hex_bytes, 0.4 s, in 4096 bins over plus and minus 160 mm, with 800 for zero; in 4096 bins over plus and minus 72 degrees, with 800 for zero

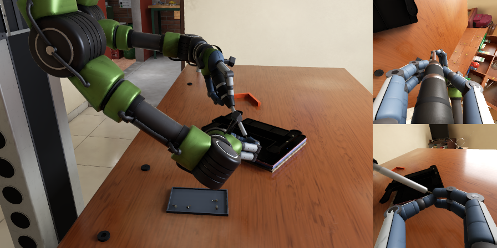R 154 386 704, 67 34 66, 65 15 -74, 0, tips 0 -5 129, 12 5 130, -12 5 131. L 105 291 787, 33 67 -67, 32 -75 -59, 19, tips 0 19 145, 12 -19 145, -12 -16 145. Base. Camera 511, -1 42 91, 100 2 0

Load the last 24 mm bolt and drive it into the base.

800800800800800800F168007C680180083880180082E8028028017FB800800800F74800800800800800800800800800800800800
